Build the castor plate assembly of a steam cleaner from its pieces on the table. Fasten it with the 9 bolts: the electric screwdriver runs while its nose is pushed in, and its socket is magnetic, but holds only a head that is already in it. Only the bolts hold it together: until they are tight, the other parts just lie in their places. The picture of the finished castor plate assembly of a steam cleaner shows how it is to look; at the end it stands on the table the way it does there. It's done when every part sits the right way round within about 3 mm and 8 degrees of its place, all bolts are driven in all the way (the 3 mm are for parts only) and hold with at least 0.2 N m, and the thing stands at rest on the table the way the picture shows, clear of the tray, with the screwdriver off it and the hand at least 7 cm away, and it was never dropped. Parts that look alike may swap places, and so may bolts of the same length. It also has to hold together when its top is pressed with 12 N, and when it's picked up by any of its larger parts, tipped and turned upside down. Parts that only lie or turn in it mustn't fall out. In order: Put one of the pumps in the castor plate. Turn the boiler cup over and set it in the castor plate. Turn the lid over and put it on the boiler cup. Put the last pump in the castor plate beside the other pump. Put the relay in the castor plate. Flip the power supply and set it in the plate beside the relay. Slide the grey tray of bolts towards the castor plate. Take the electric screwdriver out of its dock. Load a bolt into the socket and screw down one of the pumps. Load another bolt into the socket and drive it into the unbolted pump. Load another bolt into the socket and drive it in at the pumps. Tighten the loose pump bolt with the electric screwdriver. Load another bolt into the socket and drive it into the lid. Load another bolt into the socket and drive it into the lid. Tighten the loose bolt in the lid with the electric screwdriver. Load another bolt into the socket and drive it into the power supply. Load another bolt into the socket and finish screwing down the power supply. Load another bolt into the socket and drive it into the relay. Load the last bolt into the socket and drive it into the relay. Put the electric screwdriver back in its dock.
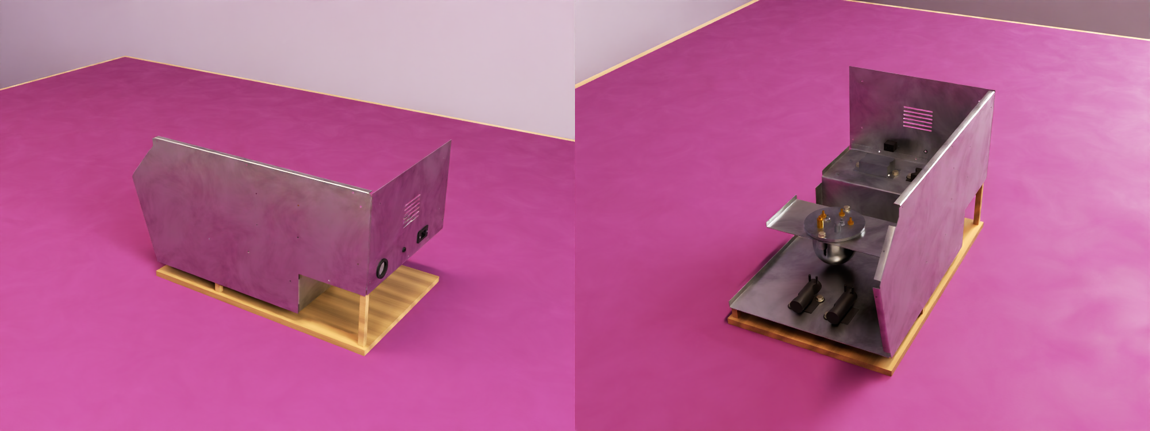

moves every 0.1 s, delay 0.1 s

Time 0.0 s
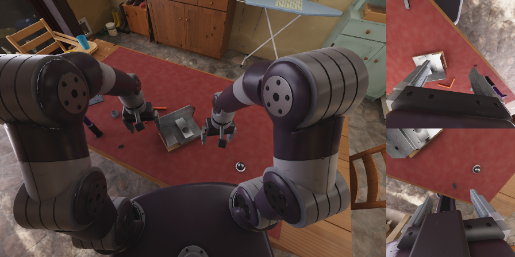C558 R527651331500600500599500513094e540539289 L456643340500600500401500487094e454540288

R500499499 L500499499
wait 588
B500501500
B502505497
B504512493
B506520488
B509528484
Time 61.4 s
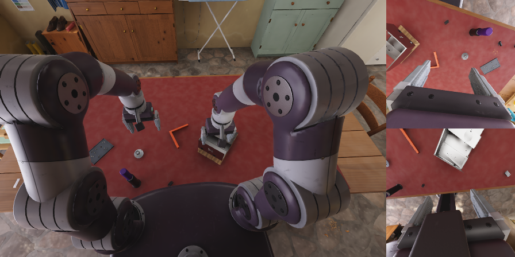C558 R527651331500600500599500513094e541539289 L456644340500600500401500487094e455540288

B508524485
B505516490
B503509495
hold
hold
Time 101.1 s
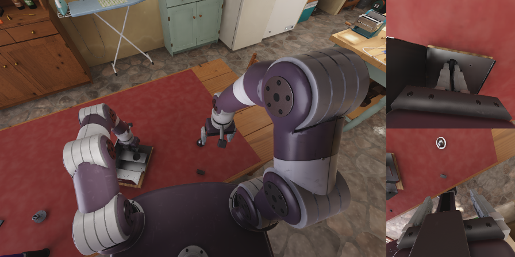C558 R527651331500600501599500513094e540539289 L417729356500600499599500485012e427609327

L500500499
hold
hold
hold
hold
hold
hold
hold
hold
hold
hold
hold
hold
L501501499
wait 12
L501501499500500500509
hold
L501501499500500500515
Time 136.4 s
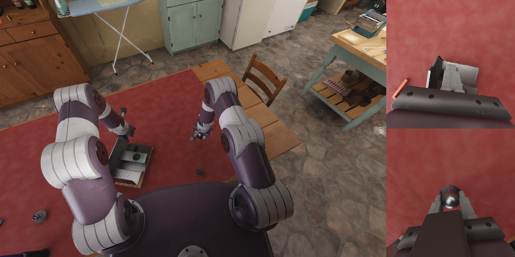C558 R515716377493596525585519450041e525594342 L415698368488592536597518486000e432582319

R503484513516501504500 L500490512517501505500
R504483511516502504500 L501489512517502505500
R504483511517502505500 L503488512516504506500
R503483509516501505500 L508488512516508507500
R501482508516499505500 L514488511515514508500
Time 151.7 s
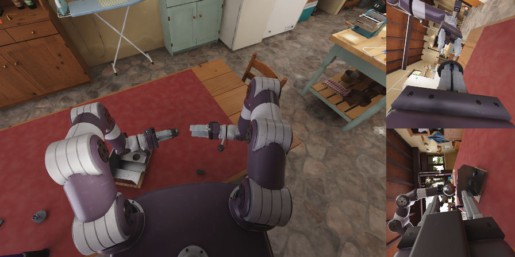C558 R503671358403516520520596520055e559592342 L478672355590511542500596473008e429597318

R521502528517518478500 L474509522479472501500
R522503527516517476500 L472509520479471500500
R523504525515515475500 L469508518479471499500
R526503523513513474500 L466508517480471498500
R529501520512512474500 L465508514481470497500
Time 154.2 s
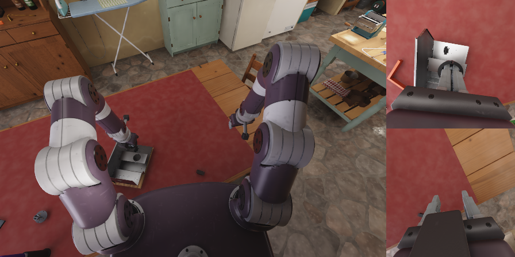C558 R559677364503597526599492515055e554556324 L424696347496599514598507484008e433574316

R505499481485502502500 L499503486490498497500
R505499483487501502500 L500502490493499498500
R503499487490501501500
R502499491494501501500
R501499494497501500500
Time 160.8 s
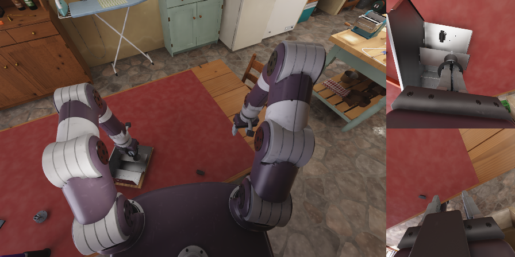C558 R561676355501600502599499512055e556557324 L424710341500600501598500482008e430587322

L501516499
L501507499
hold
R500499499
hold
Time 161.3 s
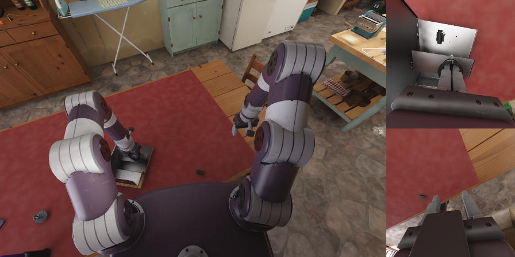C558 R561676355501600502599499512055e556557324 L424717341500600501598500482008e430592323

hold
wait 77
L500500499
L500503499
L500506499
L501508499
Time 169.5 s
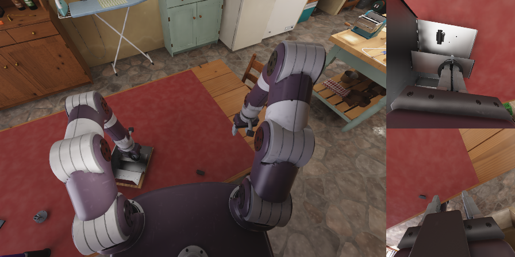C558 R561676356501600502599499512055e556557324 L424718341500600501598500482008e429593323

L501509499
L500509500
L500509500
L500508500
L500506500
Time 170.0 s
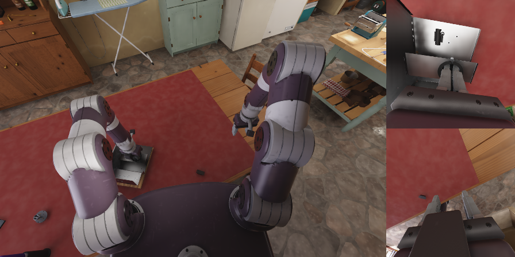C558 R561676356501600502599499512055e556557324 L424723341500600501598500482008e429598324

L500503500
L500502500
hold
hold
hold
hold
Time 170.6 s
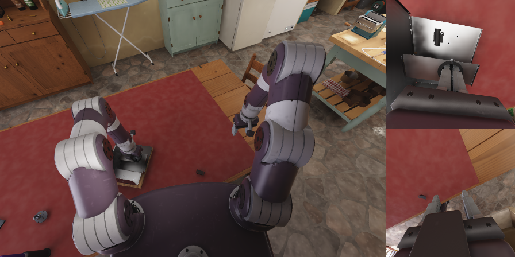C558 R561676356501600502599499512055e556557325 L424724341500600501598500482008e429599325

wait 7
L500500500500500500495
hold
L500500499
hold
L500498498
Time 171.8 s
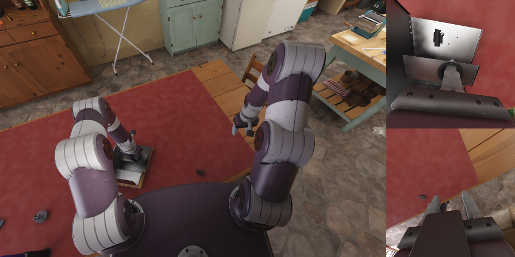C558 R561676355501600501599499512055e556557324 L424724341500600501598500482000e429599324

L500496498
L500491498
L500482497
L499472495
L499464492
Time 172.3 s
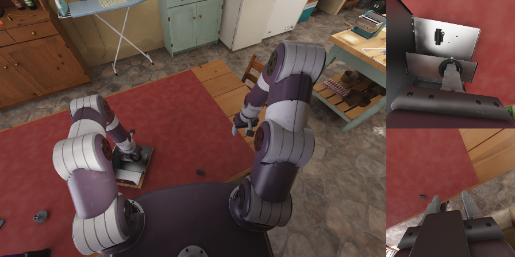C558 R561676355501600501599499512055e556557324 L424719341500600501598500482000e429592323

L499464491
L500473492
L500483494
hold
hold
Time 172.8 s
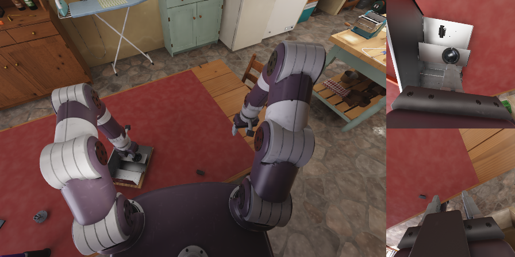C558 R561676356501600502599499512055e556557324 L424705338500600501598500482000e430581319

hold
L500499499
hold
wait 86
L500496499
L500487499
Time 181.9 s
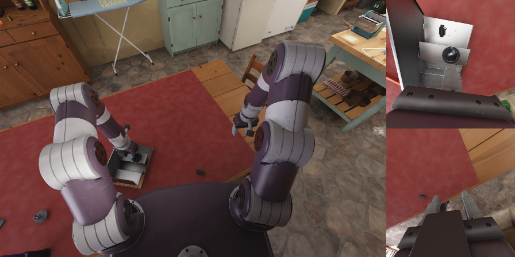C558 R561676356501600502599499512055e556557324 L424705337500600501598500482000e430580319

L500476500
L500465499
L500460498
L499466499
L499477500
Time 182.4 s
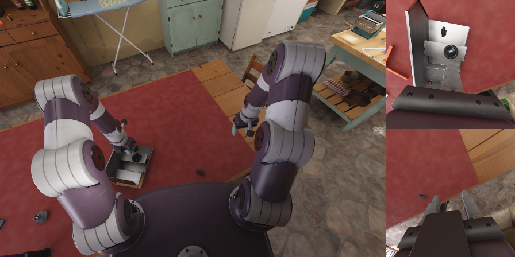C558 R561676356501600501599499512055e556557324 L424690338500600502598501482000e432567312

L499489501
L500496500
hold
hold
hold
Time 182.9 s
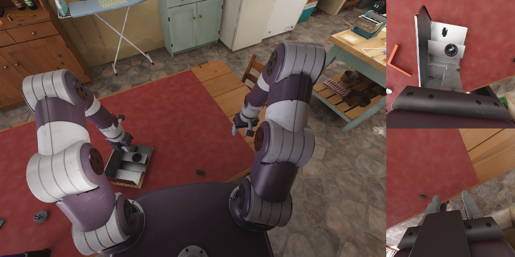C558 R561676356501600501599499512055e556557324 L424686338500600501598500482000e433565311

B499503502
B498511509
B495523519
B492536529
B490547537
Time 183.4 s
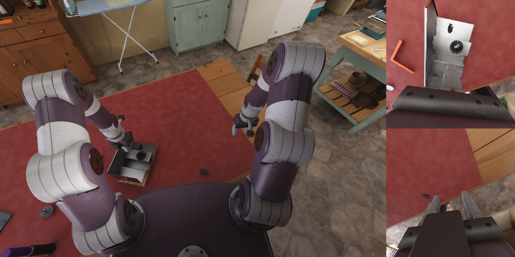C558 R559677355500600501599500512055e552556323 L422686337499600501598501482000e430565310

B488555544
B486561549
B485564552
B484566553
B485563551
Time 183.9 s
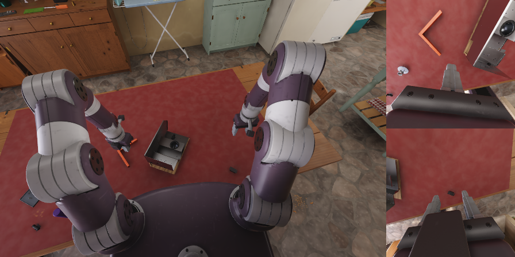C558 R561677355501600501599499512055e556556324 L424686337500600501598500482000e433565310

B486559547
B488551541
B491542534
B494531525
B496519515
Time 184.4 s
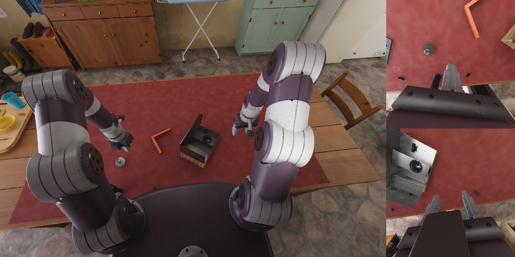C558 R562676356501600502599499512055e558557325 L425687338501600501598500482000e435565312

hold
hold
hold
hold
hold
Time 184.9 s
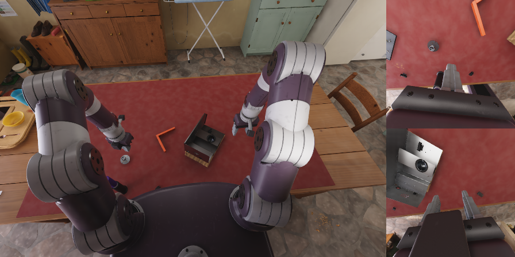C558 R561677356501600501599499512055e555557324 L423686338500600501598500482000e432565311

hold
hold
hold
hold
hold
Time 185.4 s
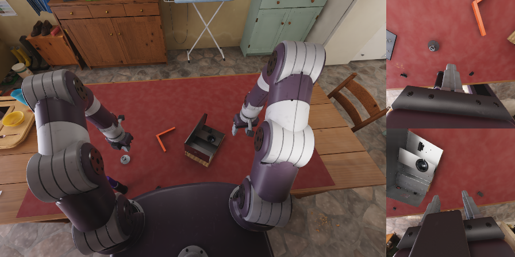C558 R561676356501600502599499512055e555557324 L424686338500600501598500482000e433565311

hold
L500499499500500500540
L498502499500501500540
L495506499500503500537
L489513499500505500500
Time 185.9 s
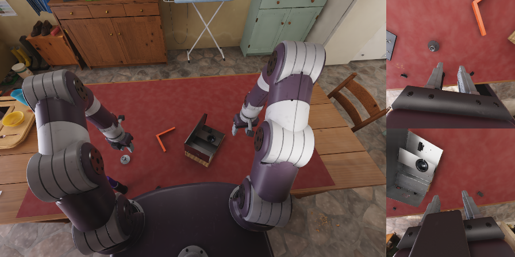C558 R561676356501600502599499512055e555557324 L423688338500600501598500480044e432566311

L484519500500508500500
L479526500500511500500
L475530500500513500500
L472534498500514500500
L472535497500514501500
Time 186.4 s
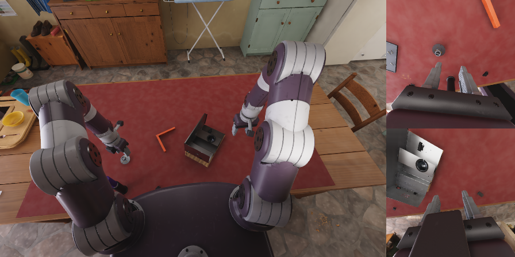C558 R561676356501600502599499512055e556557324 L412702338501600500592499461044e422579315

L476534497500512501500
L482530498500509501500
L488523498500506501500
L493515499501504501500
L497507499
